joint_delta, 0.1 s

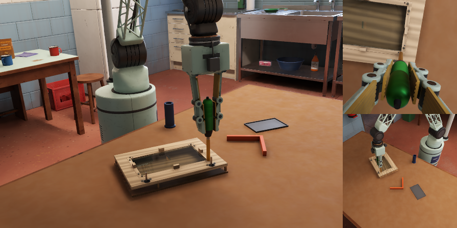R joints 82 29 109 -2 37 6, 131 -722 161, -1 -8 -100, 100 6 -1, 31. Torso joints 5. Base. Camera -252 -1659 574, 26 90 -35, 95 -29 -5

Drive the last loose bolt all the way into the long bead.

R500499499501504499489 B500500500
